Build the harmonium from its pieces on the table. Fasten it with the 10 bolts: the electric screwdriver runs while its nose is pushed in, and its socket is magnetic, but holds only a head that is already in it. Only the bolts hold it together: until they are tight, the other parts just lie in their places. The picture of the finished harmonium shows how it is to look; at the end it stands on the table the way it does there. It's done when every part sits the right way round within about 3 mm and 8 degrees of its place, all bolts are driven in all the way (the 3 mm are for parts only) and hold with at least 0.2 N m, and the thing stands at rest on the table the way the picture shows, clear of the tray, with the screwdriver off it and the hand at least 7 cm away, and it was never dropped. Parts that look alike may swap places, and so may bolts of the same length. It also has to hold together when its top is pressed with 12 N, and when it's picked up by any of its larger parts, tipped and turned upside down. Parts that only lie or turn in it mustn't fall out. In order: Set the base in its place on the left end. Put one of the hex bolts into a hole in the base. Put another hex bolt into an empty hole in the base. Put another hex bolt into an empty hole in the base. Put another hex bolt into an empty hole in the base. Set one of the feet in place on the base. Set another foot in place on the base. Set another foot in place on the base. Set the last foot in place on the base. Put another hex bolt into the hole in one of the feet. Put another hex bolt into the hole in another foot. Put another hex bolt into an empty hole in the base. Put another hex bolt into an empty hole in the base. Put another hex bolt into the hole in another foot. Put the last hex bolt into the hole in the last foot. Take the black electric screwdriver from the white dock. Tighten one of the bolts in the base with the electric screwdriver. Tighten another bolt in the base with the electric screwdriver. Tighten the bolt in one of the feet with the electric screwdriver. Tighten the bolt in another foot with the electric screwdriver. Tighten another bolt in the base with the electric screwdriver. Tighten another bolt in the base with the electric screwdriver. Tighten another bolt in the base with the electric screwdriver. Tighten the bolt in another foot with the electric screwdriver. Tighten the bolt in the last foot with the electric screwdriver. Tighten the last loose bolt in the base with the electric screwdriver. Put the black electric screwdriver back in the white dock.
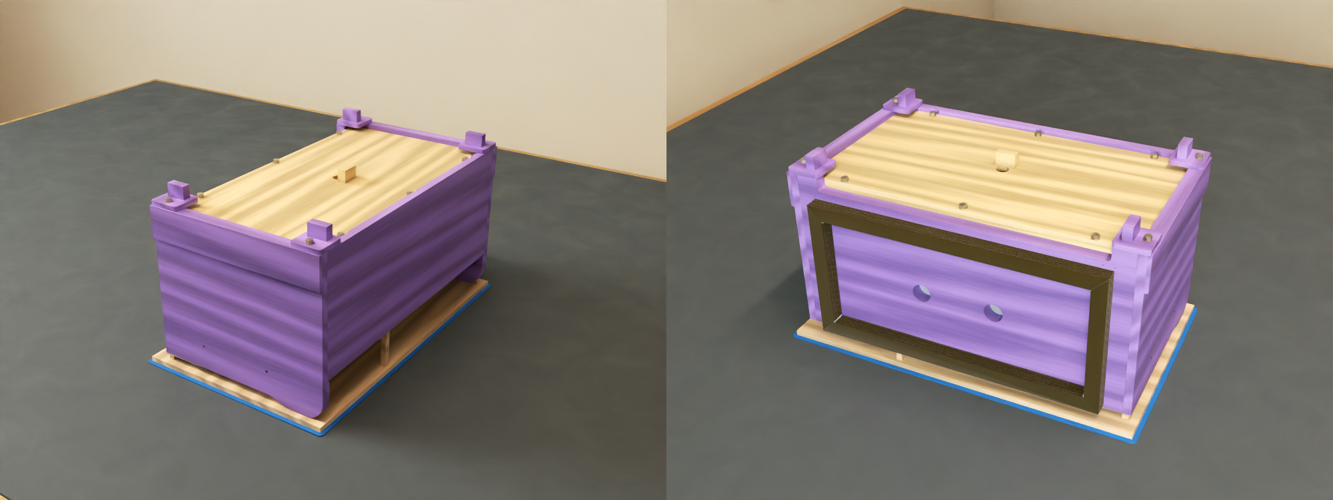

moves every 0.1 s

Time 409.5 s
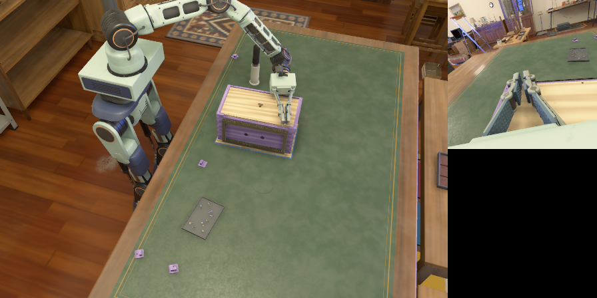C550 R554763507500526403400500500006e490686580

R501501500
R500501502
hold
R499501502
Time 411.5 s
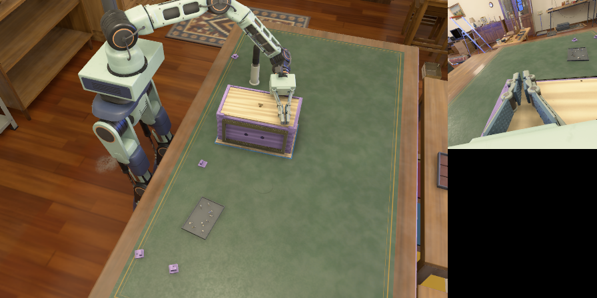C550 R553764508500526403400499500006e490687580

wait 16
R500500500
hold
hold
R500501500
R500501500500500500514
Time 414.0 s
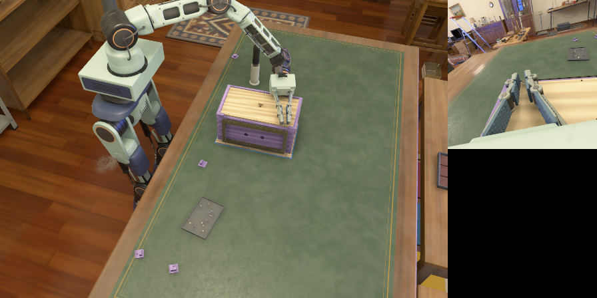C550 R553764508500526403400500500013e490687580

hold
hold
hold
hold
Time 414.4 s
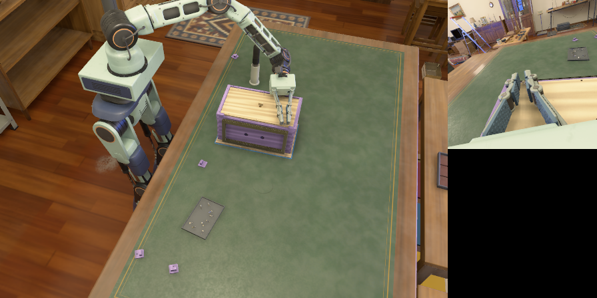C550 R553764508500526403400500500013e490687580

hold
hold
hold
hold
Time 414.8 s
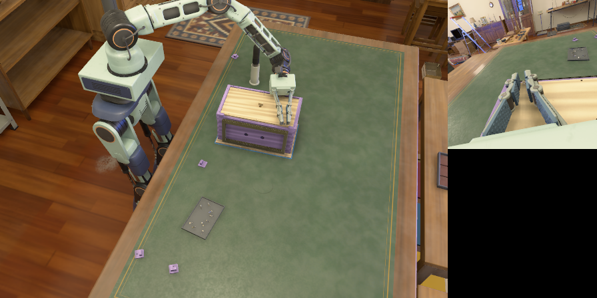C550 R553764508500526403400500500013e490687580

hold
hold
hold
hold
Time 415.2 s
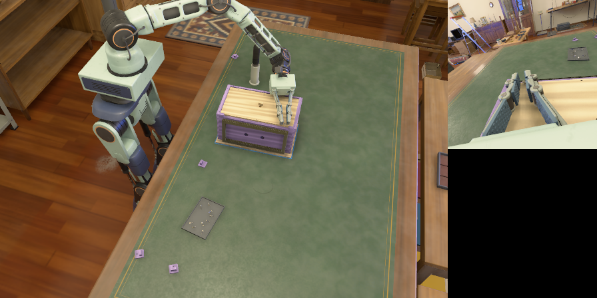C550 R553764508500526403400500500013e490687580

hold
hold
hold
hold
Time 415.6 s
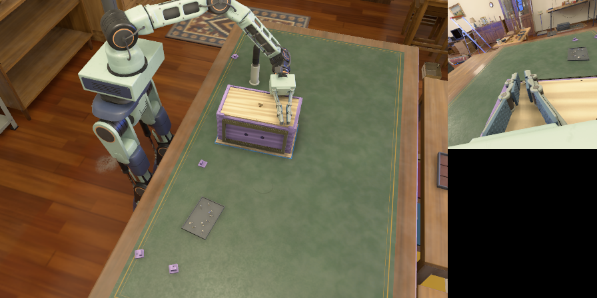C550 R553764508500526403400500500013e490687580

hold
hold
hold
hold
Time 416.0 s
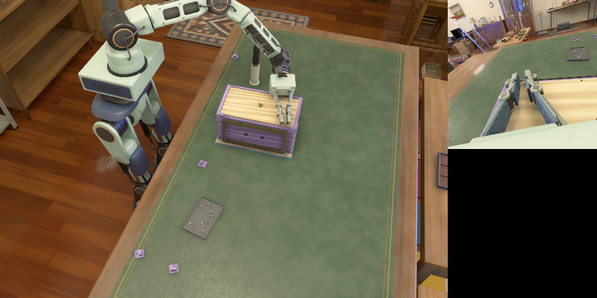C550 R553764508500526403400500500013e490687580

hold
hold
hold
hold
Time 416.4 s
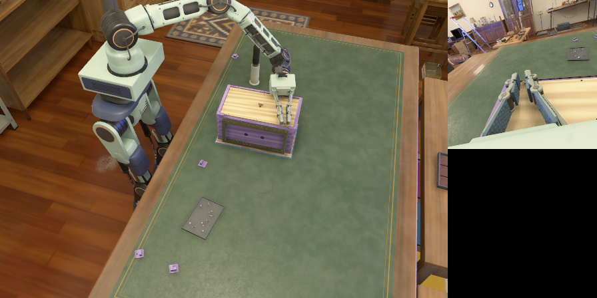C550 R553764508500526403400500500013e490687580

hold
hold
hold
hold
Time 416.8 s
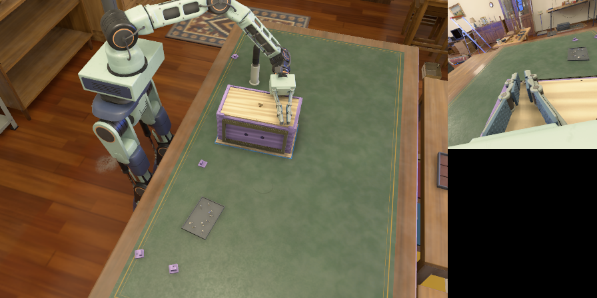C550 R553764508500526403400500500013e490687580

hold
hold
hold
hold
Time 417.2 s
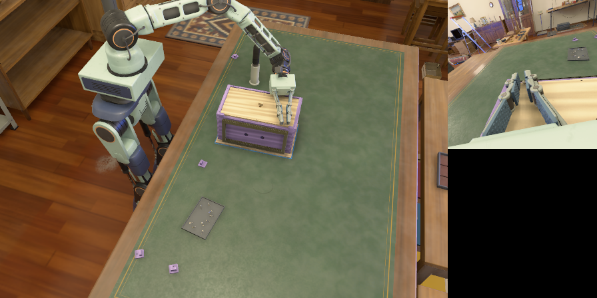C550 R553764508500526403400500500013e490687580

hold
hold
hold
hold
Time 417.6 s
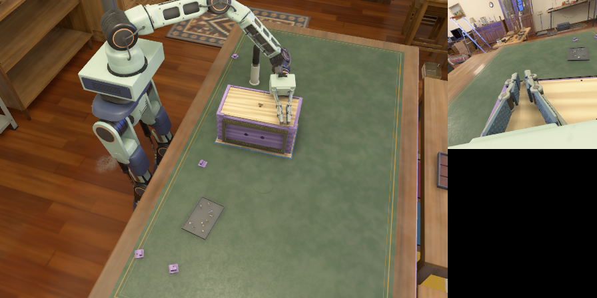C550 R553764508500526403400500500013e490687580

hold
hold
hold
hold
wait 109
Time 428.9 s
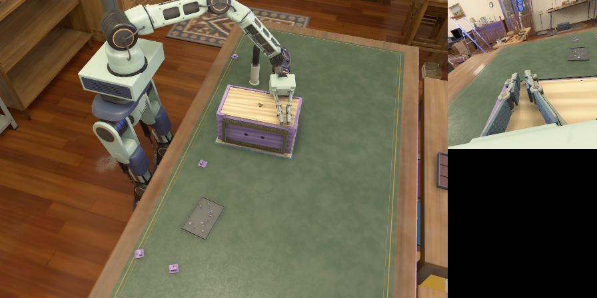C550 R553764508500526403400500500013e490687580

R501498501
R500495502
R497492500501500501500
R493489496503500501500
